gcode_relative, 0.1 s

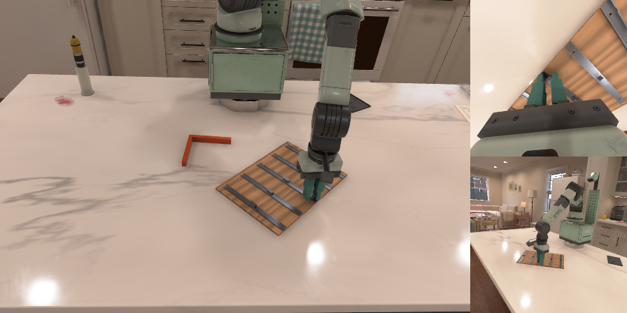R 524 149 26, 0 0 -100, 9 -100 0, 16. Camera 1155 -93 649, -78 5 -62, 3 100 4

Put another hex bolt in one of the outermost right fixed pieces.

G91 G1 X0.0 Y0.0 Z0.0 A0.0 B0.0 C0.0 S12.6
